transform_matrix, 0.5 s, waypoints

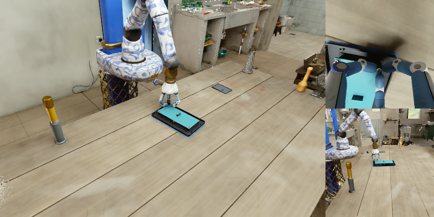R 449 -43 25, 0 0 -100, 19 98 0, 14, tips 0 -15 133, 13 7 133, -13 8 133. Base. Camera 1141 -741 679, -60 56 -57, 67 75 4
matrix: -0.981 0.192 -0.003 0.449 0.192 0.981 0.000 -0.043 0.003 0.000 -1.000 0.025; gripper: 0.014; thumb: 0.000 -0.015 0.133; index: 0.013 0.007 0.133; middle: -0.013 0.008 0.133
base: 0.000 0.000 0.000

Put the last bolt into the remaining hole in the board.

matrix: -0.981 0.192 -0.003 0.465 0.192 0.981 0.000 -0.040 0.003 0.000 -1.000 0.081; index: 0.012 0.007 0.133
